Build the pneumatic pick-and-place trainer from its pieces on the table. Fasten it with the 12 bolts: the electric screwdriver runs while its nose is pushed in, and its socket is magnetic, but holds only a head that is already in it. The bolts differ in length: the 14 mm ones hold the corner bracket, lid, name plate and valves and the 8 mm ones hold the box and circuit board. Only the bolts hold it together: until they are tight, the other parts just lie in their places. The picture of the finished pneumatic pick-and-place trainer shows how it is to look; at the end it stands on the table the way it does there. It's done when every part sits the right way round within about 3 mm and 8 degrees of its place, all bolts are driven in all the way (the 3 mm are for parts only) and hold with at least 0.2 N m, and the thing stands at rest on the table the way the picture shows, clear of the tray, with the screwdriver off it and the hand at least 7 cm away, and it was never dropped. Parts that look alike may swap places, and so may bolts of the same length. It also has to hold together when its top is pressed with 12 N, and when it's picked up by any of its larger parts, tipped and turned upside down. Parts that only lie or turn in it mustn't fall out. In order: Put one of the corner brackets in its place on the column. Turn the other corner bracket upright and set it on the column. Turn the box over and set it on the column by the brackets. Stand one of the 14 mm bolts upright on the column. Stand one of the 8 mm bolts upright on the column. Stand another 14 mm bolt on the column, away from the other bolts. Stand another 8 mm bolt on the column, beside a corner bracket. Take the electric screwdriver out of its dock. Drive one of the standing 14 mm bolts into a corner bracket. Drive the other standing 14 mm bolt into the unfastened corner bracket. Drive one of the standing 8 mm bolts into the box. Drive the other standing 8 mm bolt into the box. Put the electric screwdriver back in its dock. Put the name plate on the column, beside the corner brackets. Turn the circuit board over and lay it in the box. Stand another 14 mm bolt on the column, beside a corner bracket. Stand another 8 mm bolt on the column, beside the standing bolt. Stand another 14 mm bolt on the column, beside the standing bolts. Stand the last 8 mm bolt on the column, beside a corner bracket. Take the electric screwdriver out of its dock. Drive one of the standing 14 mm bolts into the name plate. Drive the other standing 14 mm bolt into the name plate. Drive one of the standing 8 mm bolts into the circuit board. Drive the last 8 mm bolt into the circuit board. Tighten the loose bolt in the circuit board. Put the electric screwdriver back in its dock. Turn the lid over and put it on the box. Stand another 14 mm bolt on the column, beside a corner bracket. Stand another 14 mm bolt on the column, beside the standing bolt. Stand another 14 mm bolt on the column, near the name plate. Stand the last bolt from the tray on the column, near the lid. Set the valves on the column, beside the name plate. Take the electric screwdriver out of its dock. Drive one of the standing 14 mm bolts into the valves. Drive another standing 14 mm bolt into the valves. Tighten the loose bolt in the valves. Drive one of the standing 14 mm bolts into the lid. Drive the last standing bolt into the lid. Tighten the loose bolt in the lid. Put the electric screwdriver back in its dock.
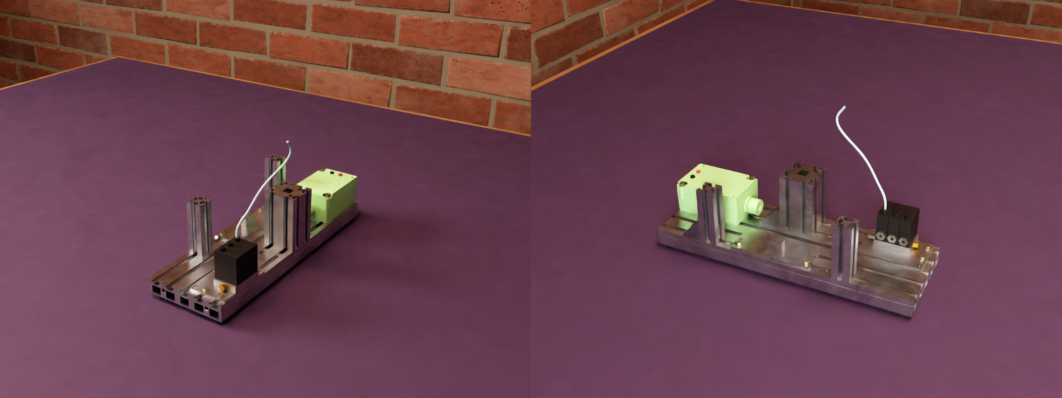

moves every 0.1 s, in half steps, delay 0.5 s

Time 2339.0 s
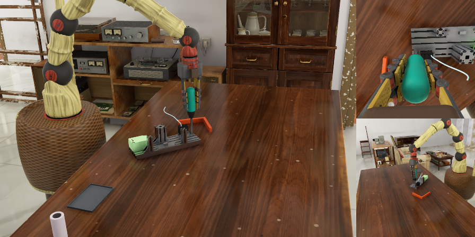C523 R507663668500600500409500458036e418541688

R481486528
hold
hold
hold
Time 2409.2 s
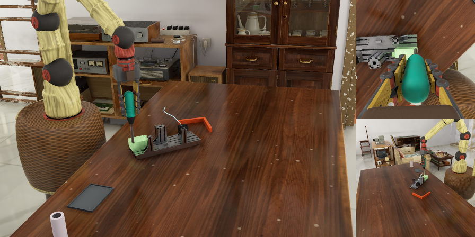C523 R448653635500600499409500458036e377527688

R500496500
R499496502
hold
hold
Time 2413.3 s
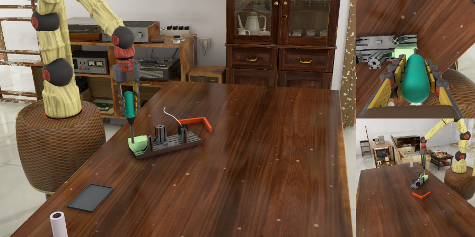C523 R448653635500600500409500458036e377527688

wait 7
R499494502
hold
hold
R499496502
R498496503
R496498502
R494498501
hold
R496496499
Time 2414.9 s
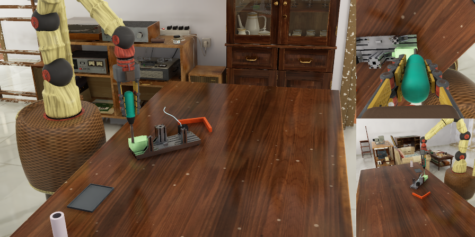C523 R448653635500600499409500458036e377527688

R497496498
R499496497
hold
R499496502
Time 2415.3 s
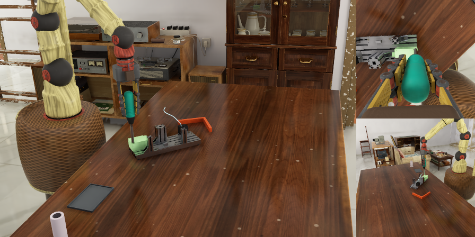C523 R448653635501600499409500458036e377527689

hold
R498496503
hold
hold
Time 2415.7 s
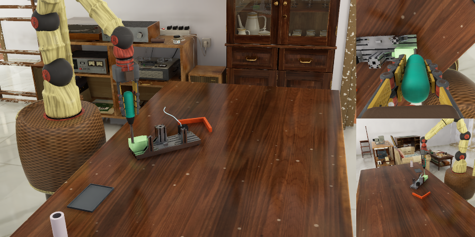C523 R448653635501600500409500458036e377527688

hold
hold
hold
hold
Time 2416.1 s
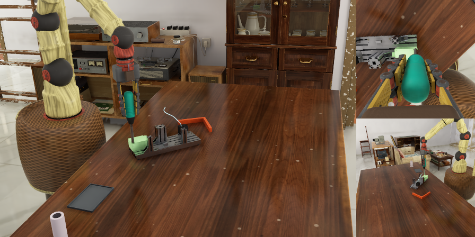C523 R448653635500600499409500458036e377527688

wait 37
R497500501
R497504501
R497508501
hold
R499506502
hold
R497506501
R497508501
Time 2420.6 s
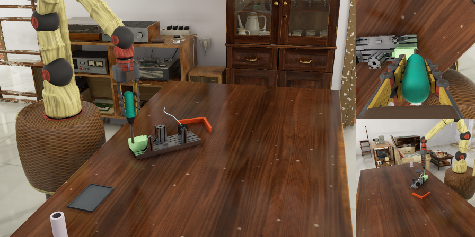C523 R448654635501600499409500458036e377527688

hold
hold
R497508501
hold
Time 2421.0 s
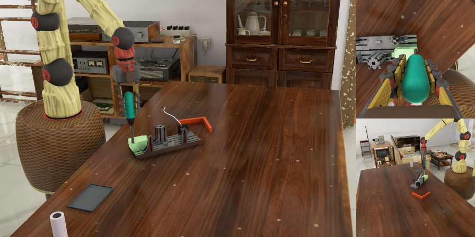C523 R448654635500600499409500458036e378527688

hold
hold
hold
hold
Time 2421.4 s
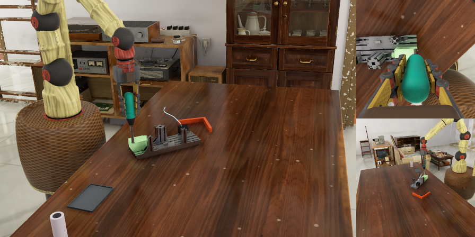C523 R448654635500600499409500458036e378527688

hold
hold
hold
hold
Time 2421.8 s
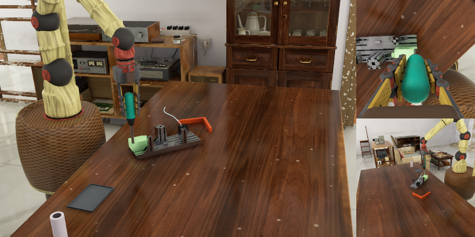C523 R448654635500600500409500458036e378527687

R497504501
R497488501
R499468502
R511458509502502501500
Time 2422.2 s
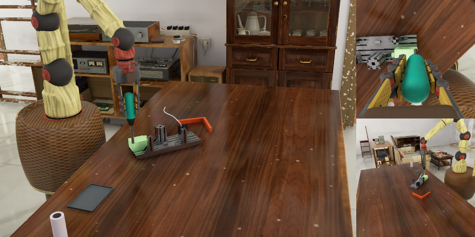C523 R448655635500600500409500458036e378527687

R526452519504502501500
R544458534509500504500
R561464542514500504500
R572470547517500507500
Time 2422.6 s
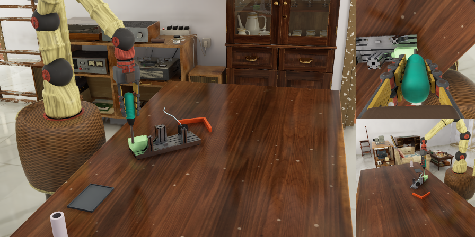C523 R448653635500600500409500458036e377527688

R572478550517500507500
R562488544512500503500
R546498535507500500500
R528506523506500499500
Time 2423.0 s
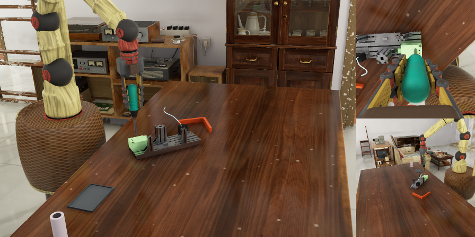C523 R455645640498600504409500459036e380527688

R516512513503500499500
R507510504
hold
hold
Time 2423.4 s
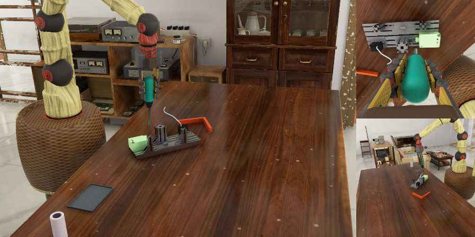C523 R470643650494599514409500459036e390529685

hold
hold
hold
hold
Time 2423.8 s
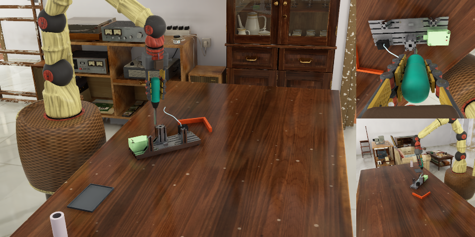C523 R473645651494599515409500459036e392530684

hold
hold
hold
hold
hold
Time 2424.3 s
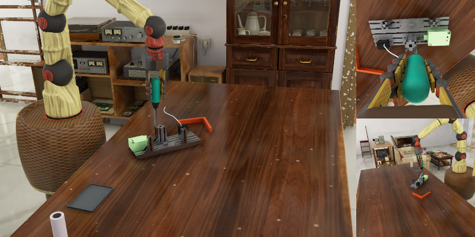C523 R472645651494599515409500459036e392530684

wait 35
R498496499
R497498498
R497500498
R496500499
hold
R497498501
R498498499
R498500499
R497498501
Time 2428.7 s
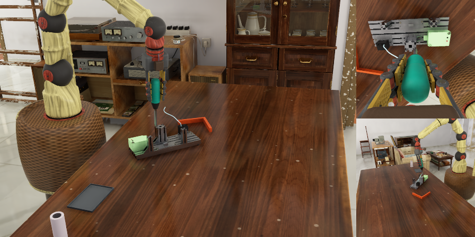C523 R472646651494599515409500459036e393530684

R497494501
hold
hold
hold
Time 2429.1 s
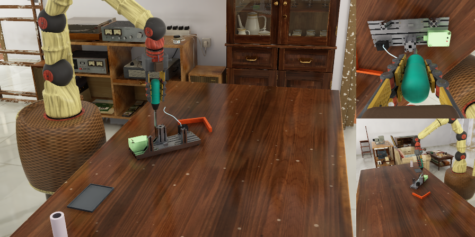C523 R472647651494599515409500459036e393530684

hold
hold
hold
hold
hold
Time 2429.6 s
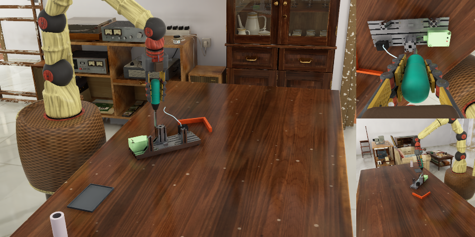C523 R472646651494599515409500459036e393530684

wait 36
R499496502
R499498504
R499500504
R498500503
R496498502
R496498507497500498500
R492496516491500496500
R489496524483500493500
R487494527479500491500
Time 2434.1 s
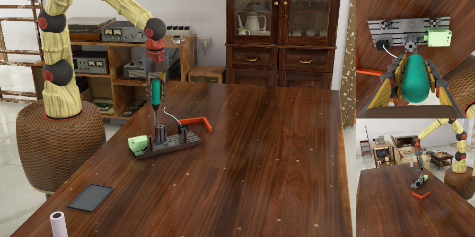C523 R473647652494599515409500459036e393530684

R487496523484494492500
R491498513493478496500
R496498502500464500500
R498498499502460501500
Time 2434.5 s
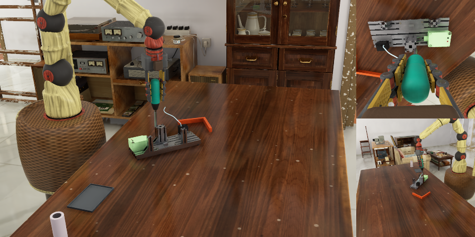C523 R471647655498600505409500459036e388528688

R498498499502460501500
R497496501500460500500
R497496501500458500500
R497496501500458500500
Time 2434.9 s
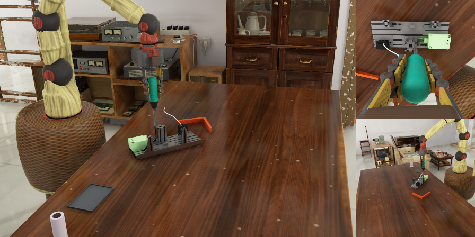C523 R470647658500600499417500444036e383527692

R498496499502460501500
R498496499502460501500
R497496501502460501500
R497498501501460498500
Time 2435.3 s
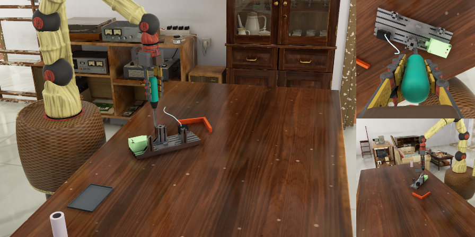C523 R470647658500600499434499425036e383527692

R497496501501460498500
R497496501500458500500
R498496499502458501500
R498498499502460501500
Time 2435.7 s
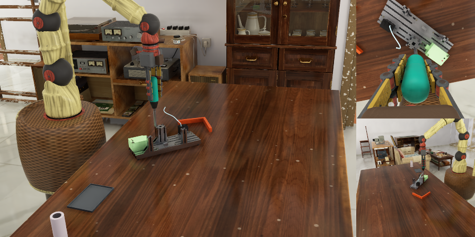C523 R470647658500600499459499409036e383527692

R498498499502460501500
R497498501500460500500
R497496501500460500500
R497496501500460500500
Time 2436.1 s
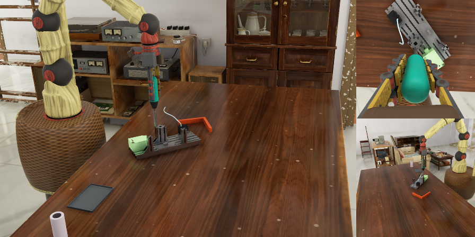C523 R469647659501600499487499401036e383527692

R497498501500466500500
R498498499500480500500
hold
hold
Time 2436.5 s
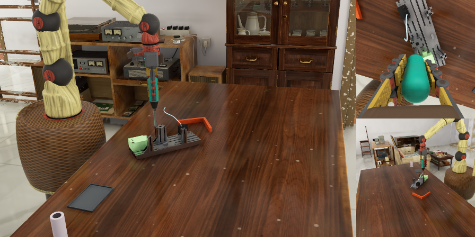C523 R469647659501600500516500401036e383527692

hold
hold
hold
hold
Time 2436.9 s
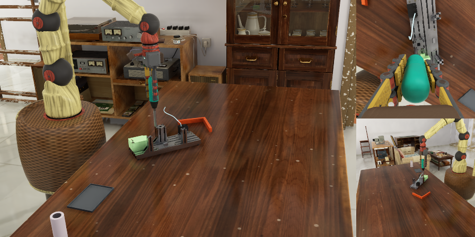C523 R469647659501600500532499405036e383527692

hold
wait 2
R496488499
R496476499
R497462498
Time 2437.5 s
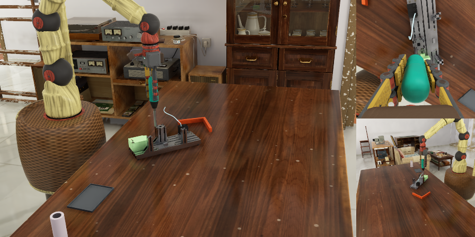C523 R469647659501600500532500405036e383527692

R498458496
R493466496502504501500
R490480493500510500500
R486492493500528500500
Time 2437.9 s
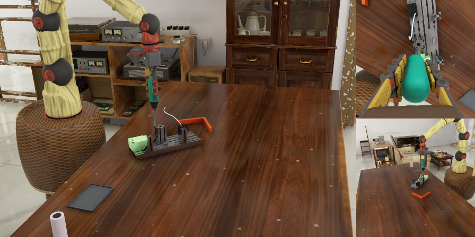C523 R469645659501600500532499405036e382527692

R484496495500548500500
R483500493500560500500
R482500491500564500500
R482504491500566500500
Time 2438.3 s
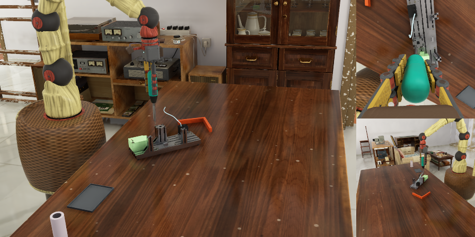C523 R468640658500600500530500405036e380526693

R483504493500566500500
R482504495500566500500
R483502493500566500500
R483504493500566500500
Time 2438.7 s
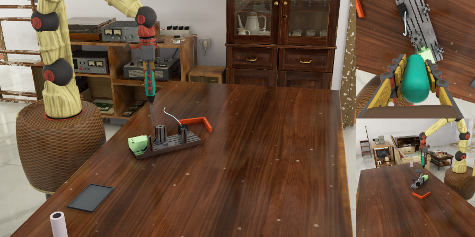C523 R465640656500600500490500401036e378526693

R484506492498566499500
R484508492498564499500
R486508493500562500500
R486510493500546500500
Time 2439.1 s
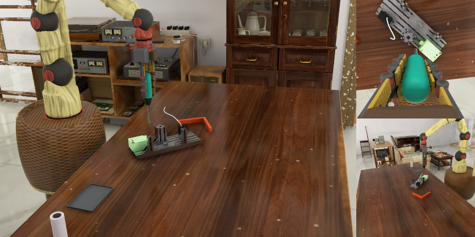C523 R463642655500600500445500416036e377526693

R486510493500522500500
R489514495500506500500
R494516498
R497512501
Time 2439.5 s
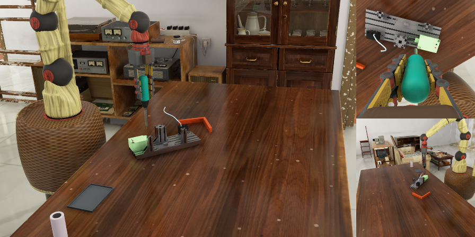C523 R460644653500600499417500445036e376526693

R499504502
hold
hold
hold
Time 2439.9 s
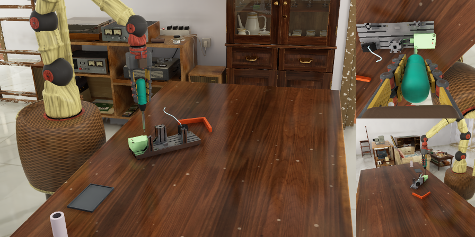C523 R458648651500600499409499459036e377526692

hold
hold
hold
hold
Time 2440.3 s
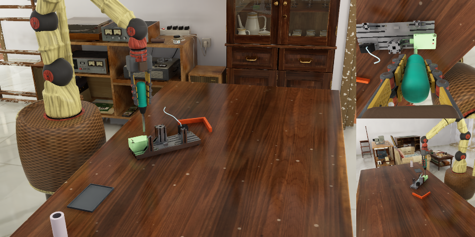C523 R459649652500600499409499458036e377527692

hold
hold
hold
hold
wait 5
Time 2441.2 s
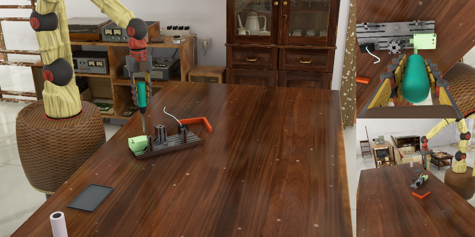C523 R459649652500600499409499458036e377527692

hold
hold
hold
hold
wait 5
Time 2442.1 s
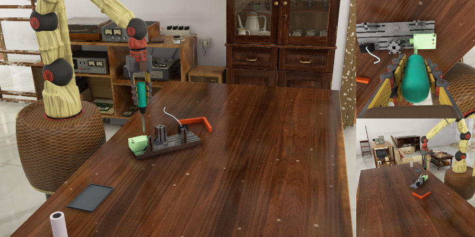C523 R459649652500600499409499458036e377527692

hold
hold
hold
hold
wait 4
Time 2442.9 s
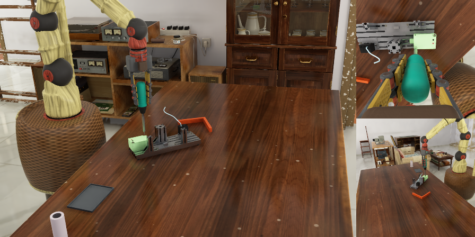C523 R459649652500600499409499458036e377527692

hold
hold
hold
hold
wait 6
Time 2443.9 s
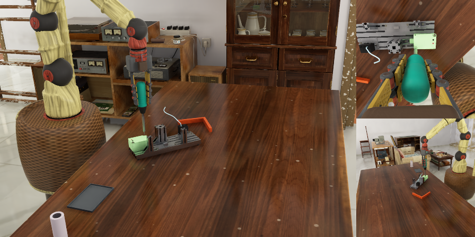C523 R459649652500600499409499458036e377527692

hold
hold
hold
hold
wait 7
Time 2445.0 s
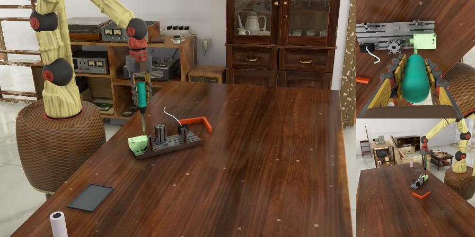C523 R459649652500600499409499458036e377527692

hold
hold
hold
hold
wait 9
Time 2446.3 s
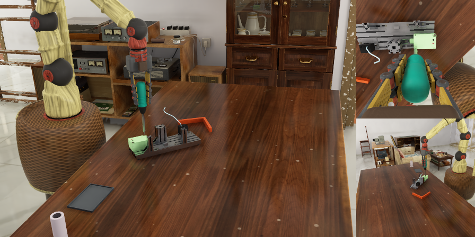C523 R459649652500600499409499458036e377527692

hold
hold
hold
hold
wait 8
